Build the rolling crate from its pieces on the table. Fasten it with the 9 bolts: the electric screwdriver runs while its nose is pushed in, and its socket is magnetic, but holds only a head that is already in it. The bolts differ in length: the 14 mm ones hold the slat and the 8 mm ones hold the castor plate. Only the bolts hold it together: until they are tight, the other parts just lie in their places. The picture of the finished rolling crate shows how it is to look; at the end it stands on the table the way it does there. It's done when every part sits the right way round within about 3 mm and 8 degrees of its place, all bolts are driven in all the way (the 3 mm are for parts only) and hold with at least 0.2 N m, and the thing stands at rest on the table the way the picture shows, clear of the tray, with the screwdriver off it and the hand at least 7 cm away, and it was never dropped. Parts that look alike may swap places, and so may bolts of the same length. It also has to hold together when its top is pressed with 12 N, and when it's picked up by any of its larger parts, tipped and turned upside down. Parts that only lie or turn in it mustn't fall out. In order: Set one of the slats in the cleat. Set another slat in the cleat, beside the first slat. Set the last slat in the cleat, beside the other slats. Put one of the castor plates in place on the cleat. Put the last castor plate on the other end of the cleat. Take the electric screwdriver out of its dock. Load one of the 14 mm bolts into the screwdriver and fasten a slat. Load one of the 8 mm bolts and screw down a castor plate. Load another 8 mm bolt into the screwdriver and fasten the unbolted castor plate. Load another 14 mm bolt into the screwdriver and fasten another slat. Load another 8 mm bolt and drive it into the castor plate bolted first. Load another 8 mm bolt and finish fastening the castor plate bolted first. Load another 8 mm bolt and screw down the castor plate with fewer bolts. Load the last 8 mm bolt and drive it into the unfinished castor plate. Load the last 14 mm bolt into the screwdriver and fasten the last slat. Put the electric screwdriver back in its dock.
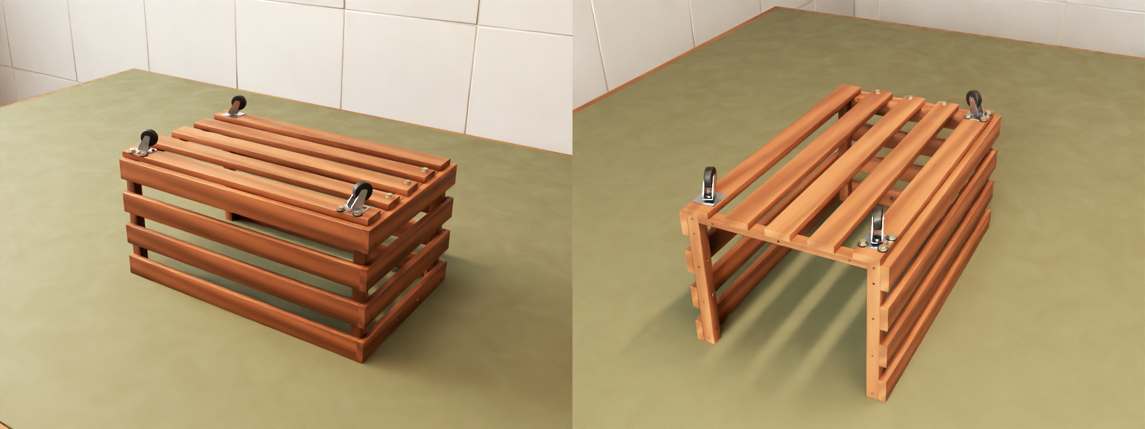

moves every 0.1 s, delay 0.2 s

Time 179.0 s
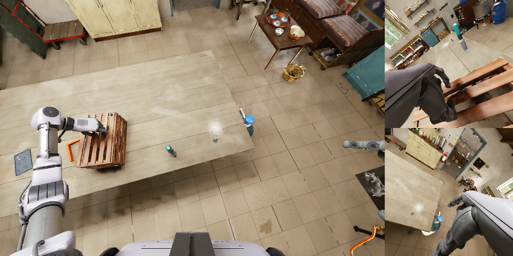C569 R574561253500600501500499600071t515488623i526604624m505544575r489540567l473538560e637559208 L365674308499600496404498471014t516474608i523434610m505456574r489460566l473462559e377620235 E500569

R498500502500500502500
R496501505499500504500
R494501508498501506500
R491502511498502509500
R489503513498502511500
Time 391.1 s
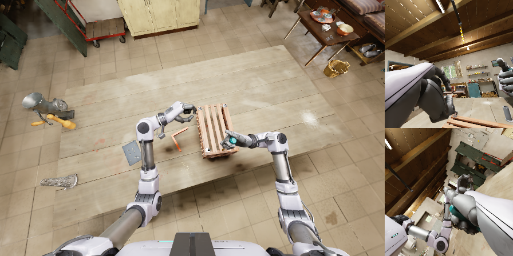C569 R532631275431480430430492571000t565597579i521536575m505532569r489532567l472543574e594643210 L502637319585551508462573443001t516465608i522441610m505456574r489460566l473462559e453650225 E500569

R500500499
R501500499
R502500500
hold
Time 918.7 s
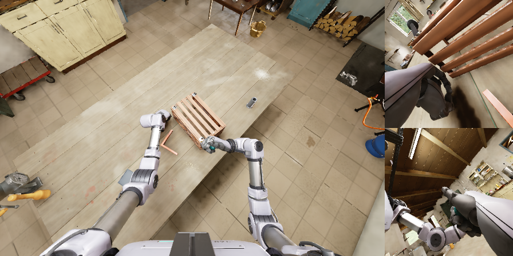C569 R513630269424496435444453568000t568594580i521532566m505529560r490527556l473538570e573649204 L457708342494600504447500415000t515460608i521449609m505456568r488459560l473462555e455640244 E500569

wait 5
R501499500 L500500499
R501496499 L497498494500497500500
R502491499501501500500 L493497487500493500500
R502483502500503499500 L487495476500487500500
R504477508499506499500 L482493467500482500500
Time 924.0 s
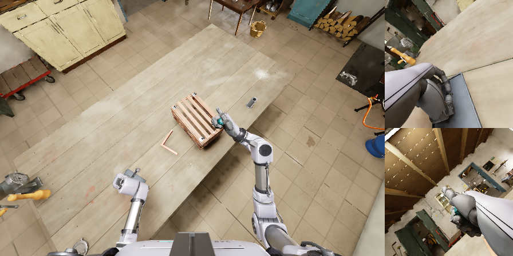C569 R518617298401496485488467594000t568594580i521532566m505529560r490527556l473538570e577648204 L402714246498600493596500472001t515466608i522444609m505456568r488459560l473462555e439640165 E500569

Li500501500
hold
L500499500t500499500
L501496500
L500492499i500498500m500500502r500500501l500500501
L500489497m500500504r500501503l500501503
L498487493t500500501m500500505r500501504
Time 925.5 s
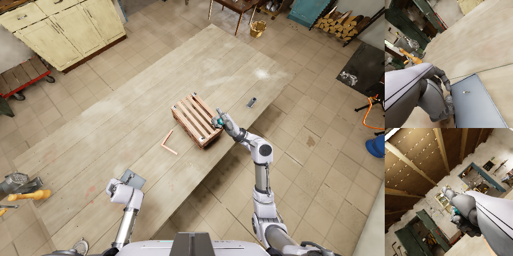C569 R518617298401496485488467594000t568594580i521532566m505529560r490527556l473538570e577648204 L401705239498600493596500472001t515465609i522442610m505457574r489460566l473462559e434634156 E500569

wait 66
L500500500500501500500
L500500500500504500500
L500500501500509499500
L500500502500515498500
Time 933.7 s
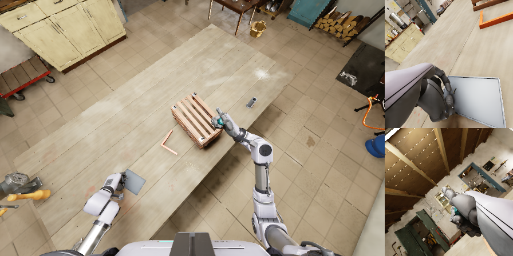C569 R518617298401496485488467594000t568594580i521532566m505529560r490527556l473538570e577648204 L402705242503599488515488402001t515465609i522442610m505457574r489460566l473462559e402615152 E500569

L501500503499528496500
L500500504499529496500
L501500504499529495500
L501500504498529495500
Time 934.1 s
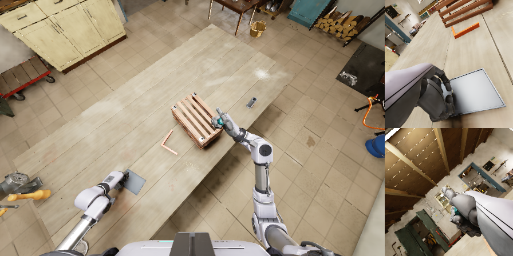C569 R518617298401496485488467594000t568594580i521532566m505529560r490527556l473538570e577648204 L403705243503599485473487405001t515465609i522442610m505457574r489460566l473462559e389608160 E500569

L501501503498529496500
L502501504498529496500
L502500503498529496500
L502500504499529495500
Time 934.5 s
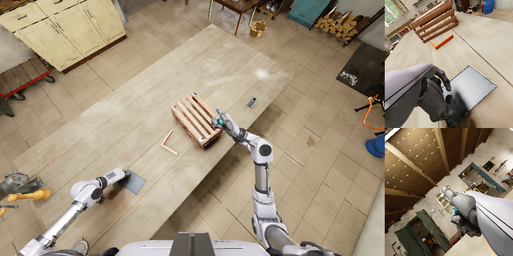C569 R518617298401496486488467594000t568594580i521532566m505529560r490527556l473538570e577648204 L403706244502598483435488425001t515465609i522442610m505457574r489460566l473462559e380605171 E500569

L501501504498528495500
R500500500500500499500 L502502503498529496500
L503501503498529496500
L502501503498529496500
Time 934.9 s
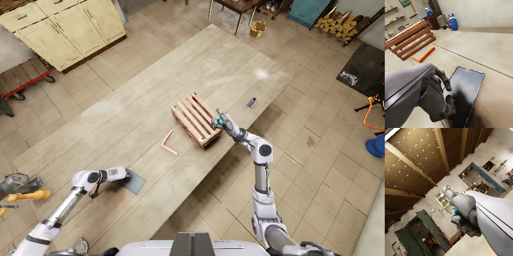C569 R518617298401496486488467594000t568594580i521532566m505529560r490527556l473538570e577648204 L404706245500598481409492459001t515465609i522442610m505457574r489460566l473462559e381612179 E500569

L502502504498528497500
L503503504498527497500
L503503505498523497500
L502504507499516498500
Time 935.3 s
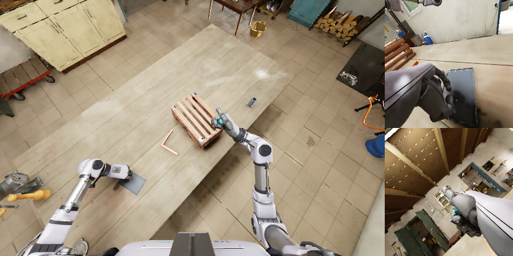C569 R518617298401496486488468594000t568594580i521532566m505529560r490527556l473538570e576648204 L404707247497598480400497501001t515465609i522442610m505457574r489460566l473462559e389624187 E500569

L502504508499510500500
L502504506499505500500
L502503504499502500500
hold
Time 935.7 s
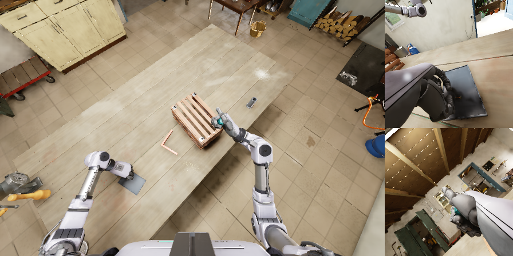C569 R518617298401496486488468594000t568594580i521532566m505529560r490527556l473538570e576648204 L405708250496598480402500522001t515465609i522442610m505457574r489460566l473462559e397632194 E500569

hold
hold
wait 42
L499502499500502500500
L499503497500505500500
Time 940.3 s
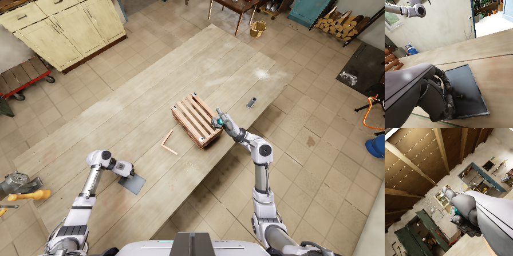C569 R518617298401496486488468594000t568594580i521532566m505529560r490527556l473538570e576648204 L406709250496598479403500523001t515465609i522442610m505457574r489460566l473462559e399634196 E500569

L499504496500506500500
L499504496500506500500
L499504497500506500500
L499504497500506500500
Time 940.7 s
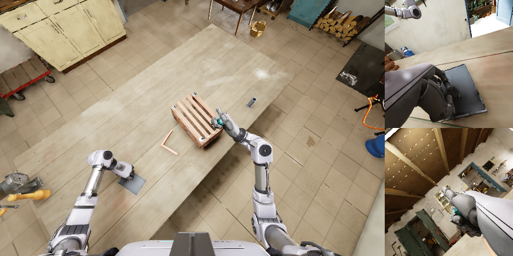C569 R518617298401496486488468594000t568594580i521532566m505529560r490527556l473538570e576648204 L405710249494598479404500529001t515465609i522442610m505457574r489460566l473462559e400635196 E500569

L499504496500506500500
L500504497500505501500
L500505498500504501500
L500505498
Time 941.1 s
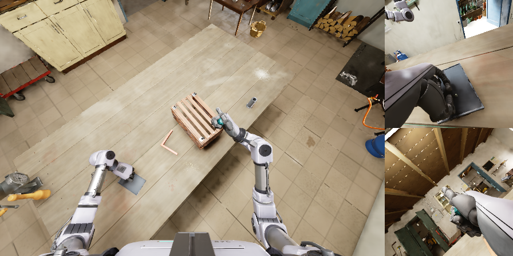C569 R518617298401496486488468594000t568594580i521532566m505529560r490527556l473538570e576648204 L404712247493598480407501537001t515465609i522442610m505457574r489460566l473462559e402637197 E500569

L500505499500501500500
L500504499
L500502500
hold
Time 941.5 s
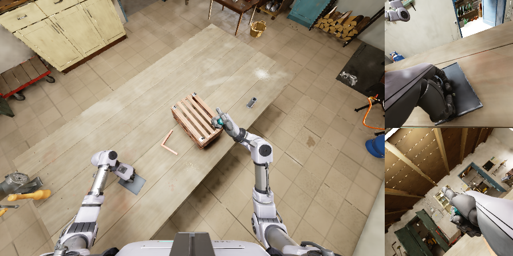C569 R518617298401496486488468594000t568594580i521532566m505529560r490527556l473538570e576648204 L404714247492598480408500540001t515465609i522442610m505457574r489460566l473462559e405638197 E500569

hold
L500500501
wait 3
L500501500
L500502500
L500502500
hold
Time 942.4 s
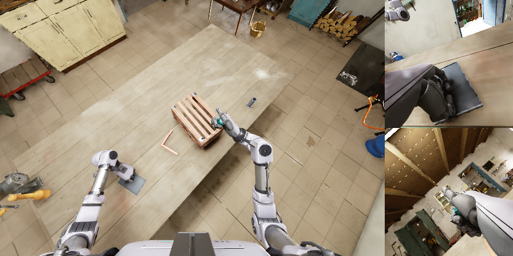C569 R518617298401496486488468594000t568594580i521532566m505529560r490527556l473538570e576648204 L404714247491598480408500540001t515465609i522442610m505457574r489460566l473462559e405638198 E500569

hold
Lt500499501i500502500
Lt500496501i500505500
L501500499
Lt500496500i500505499
L500501500t500497500i500504500
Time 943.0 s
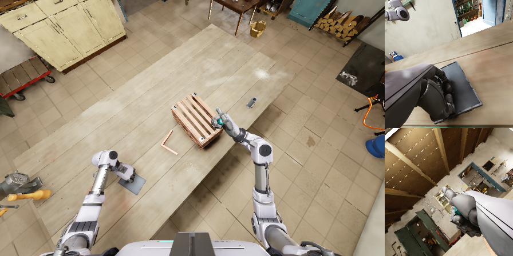C569 R518617298401496486488468594000t568594580i521532566m505529560r490527556l473538570e576648204 L404714247491598481408500540000t516462608i522445610m505457574r489460566l473462559e405638198 E500569

Lt500496500
Lt500501500i500501499
Lt500500499i500502498m500500498r500500498l500500499
Lm500500497r500500497l500500498
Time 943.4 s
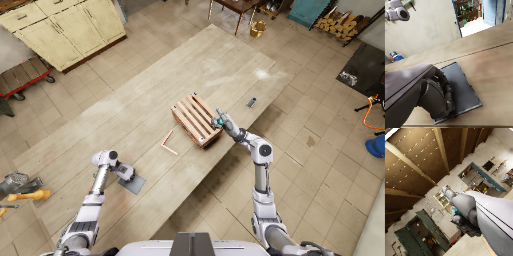C569 R518617298401496486488468594000t568594580i521532566m505529560r490527556l473538570e576648204 L404714247491598480408500540000t516459609i521448610m505457574r489460566l473462559e405638198 E500569

Lt500499500m500500497l500500497
L500500500m500500497r500499498
Lr500499498l500499498
hold
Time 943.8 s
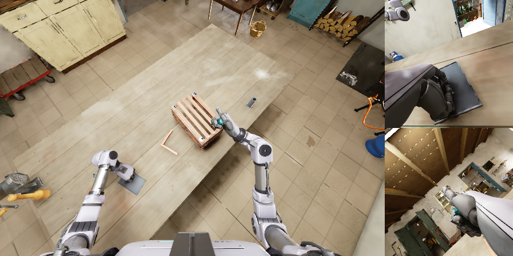C569 R518617298401496486488468594000t568594580i521532566m505529560r490527556l473538570e576648204 L404715247491598481408500540000t516460608i521448609m505456571r489460563l473462557e405638198 E500569

Lm500500499
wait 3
Li500503499
L501499500t500498499m500500499r500500499
L501497500l500500499
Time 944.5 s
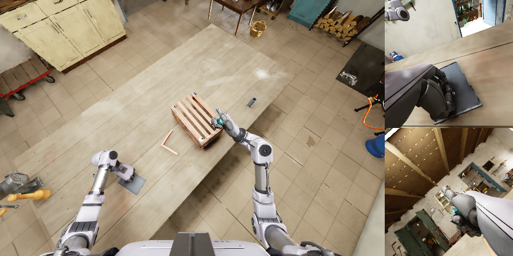C569 R518617298401496486488468594000t568594580i521532566m505529560r490527556l473538570e576648204 L404714247491598481408500540000t516460608i521448609m505456569r489459561l473461555e405638198 E500569

L500495500i500503498
L500493500
L500491500
L500489500
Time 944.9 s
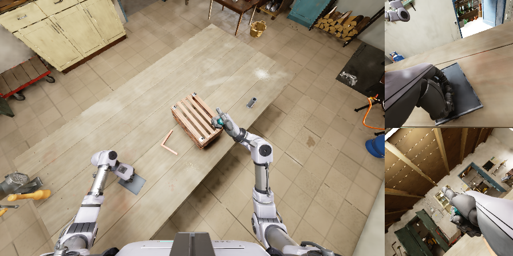C569 R518617298401496486488468594000t568594580i521532566m505529560r490527556l473538570e576648204 L404713247491598481408500540000t515460608i521449610m505456568r488459560l473461555e404638197 E500569

L499487501
L500488500
L500493500
L500498500
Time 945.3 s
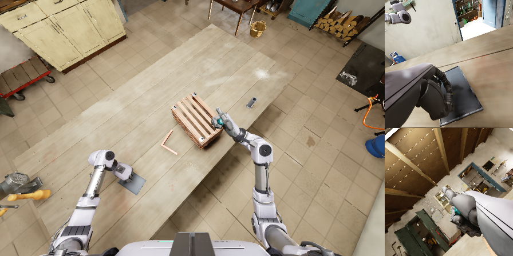C569 R518617298401496486488468594000t568594580i521532566m505529560r490527556l473538570e576648204 L404708247491598481408500540000t515460608i521449610m505456568r488459560l473461555e401636196 E500569

hold
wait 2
Lt501498499
hold
hold
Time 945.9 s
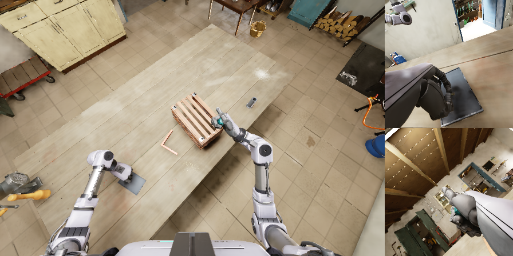C569 R518617298401496486488468594000t568594580i521532566m505529560r490527556l473538570e576648204 L404707247491598480408500540000t515460608i521449610m505456568r488459560l473461555e400635195 E500569

hold
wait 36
R499498497501499500500 L505498503499498500500
R497496493502497500500 L511496506497495500500
R494495486504494501500 L521492511494491501500
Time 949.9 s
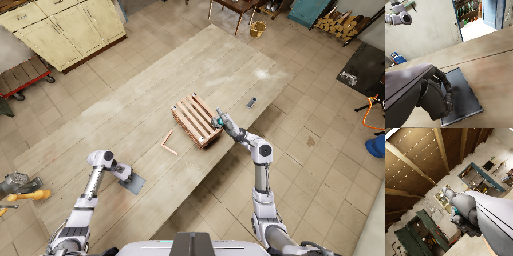C569 R518617298401496485488467594000t568594580i521532566m505529560r490527556l473538570e576648204 L405707247491598480408500540000t515460608i521449610m505456568r488459560l473461555e400635195 E500569

R491493478505491502500 L531489517490486501500
R487492471507488502500 L540487522488481502500
R484491468508486502500 L544487524486479502500
R484495467508486502500 L545488525485479502500
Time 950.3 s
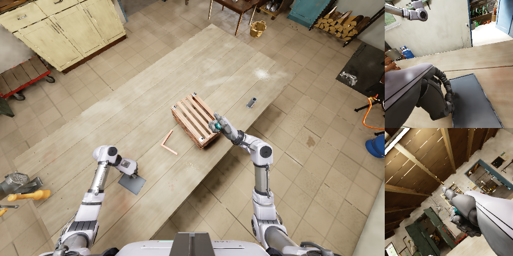C569 R515614290403494475479462590000t568594580i521532566m505529560r490527556l473538570e576648202 L415703252495595468403502524000t515460608i521449610m505456568r488459560l473461555e405638199 E500569

R485500468508486503500 L546488526485478502500
R486508469508486503500 L548489527486477502500
R488516473508488502500 L546490525486478501500
R490523476507489501500 L546492525485477501500
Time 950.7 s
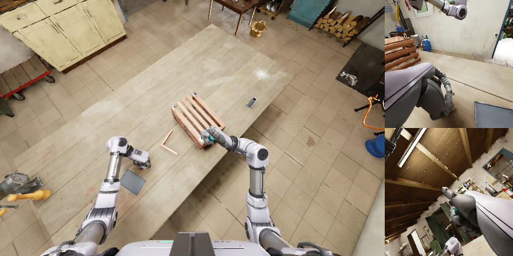C569 R508613275411494455464451579000t568594580i521532566m505529560r490527556l473538570e569649200 L436697262505586448400500491000t515460608i521449610m505456568r488459560l473461555e417644209 E500569

R491528480506491501500 L546494525485477502500
R492532483505492501500 L546497525485477502500
R493535484504493501500 L547499524486477502500
R494536485504494500500 L546503522486478502500
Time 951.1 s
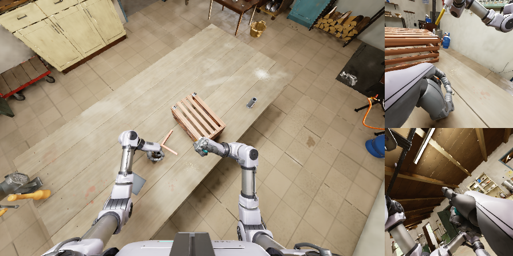C569 R504624265418495443455443569000t568594580i521532566m505529560r490527556l473538570e561650197 L456694273523573435409492459000t515460608i521449610m505456568r488459560l473461555e430647216 E500569

R494536485504494500500 L545507521486478502500
R493536485505494500500 L544510521486478502500
R493534487505494500500 L541512520488480502500
R494529489504495500500 L536510515490483502500
